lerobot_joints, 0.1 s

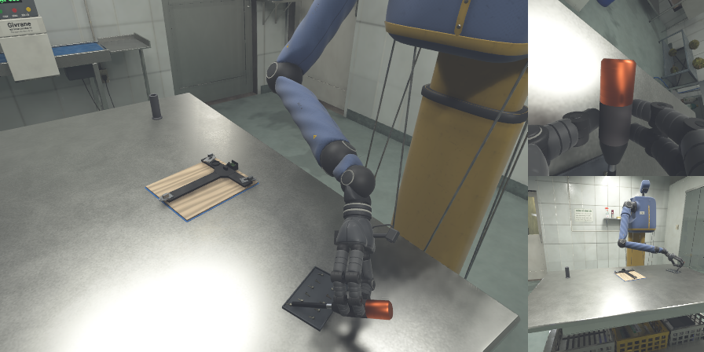R joints 30 19 -80 96 2 -38 72, 654 256 72, 54 60 -59, 72 4 70, 29, tips 0 -27 176, 15 24 178, -15 24 178. Torso joints 938. Base. Camera 1064 524 669, -48 -69 -54, -82 57 0
{"j1.pos": 29.9, "j2.pos": 19.5, "j3.pos": -79.7, "j4.pos": 95.8, "j5.pos": 2.0, "j6.pos": -38.4, "j7.pos": 72.5, "grip.pos": 19, "thumb_x.pos": 0.0, "thumb_y.pos": -27.3, "thumb_z.pos": 175.9, "index_x.pos": 15.2, "index_y.pos": 23.7, "index_z.pos": 177.6, "middle_x.pos": -15.2, "middle_y.pos": 23.7, "middle_z.pos": 178.0, "t1.pos": 938.1, "forward.pos": 0.0, "left.pos": 0.0, "turn_left.pos": 0.0}

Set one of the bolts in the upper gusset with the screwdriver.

{"j1.pos": 33.2, "j2.pos": 24.1, "j3.pos": -80.3, "j4.pos": 97.2, "j5.pos": -10.2, "j6.pos": -28.0, "j7.pos": 74.2, "grip.pos": 9, "thumb_x.pos": 0.0, "thumb_y.pos": -7.9, "thumb_z.pos": 168.4, "index_x.pos": 15.2, "index_y.pos": 8.6, "index_z.pos": 172.4, "middle_x.pos": -15.2, "middle_y.pos": 6.7, "middle_z.pos": 172.0, "t1.pos": 938.4, "forward.pos": 0.0, "left.pos": 0.0, "turn_left.pos": 0.0}
